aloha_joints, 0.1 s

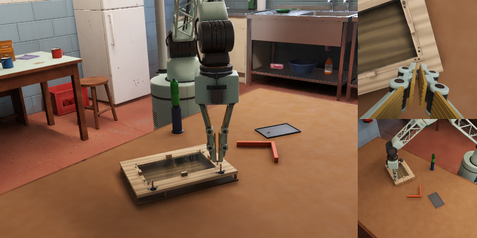R joints 102 46 83 -1 48 10, -154 -886 89, -2 -3 -100, 93 -36 0, 5. Torso joints 5. Base. Camera -535 -1809 574, 26 90 -35, 95 -30 -5
[1.773, 0.805, 1.455, -0.014, 0.838, 0.179, 0.03, 0.005, 0.000, 0.000, 0.000]

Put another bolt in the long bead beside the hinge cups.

[1.773, 0.799, 1.470, -0.014, 0.828, 0.180, 0.00, 0.005, 0.000, 0.000, 0.000]
